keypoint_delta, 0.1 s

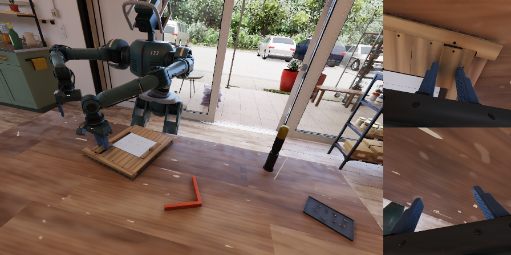R -599 462 847, -1 100 0, -89 -1 -46, 88. L -363 507 644, 3 100 7, -90 0 44, 30. Base. Camera 563, 4 51 86, 100 -8 0

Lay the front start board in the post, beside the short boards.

R500500500500500500500500500 L500501501505500497495500502 B500500500
